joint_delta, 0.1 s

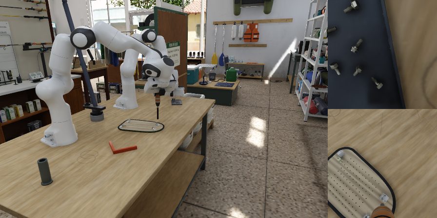R joints 16 22 19 108 30 66 61, 498 45 235, -45 38 -81, 66 75 -2, 33. L joints -41 21 -2 150 7 9 52, 356 658 24, 0 0 -100, -98 -21 0, 7. Camera 1134 -1221 605, -40 86 -32, 91 42 -2

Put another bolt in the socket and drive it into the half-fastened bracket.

R500499500500500501500490 L505507502500502494504501
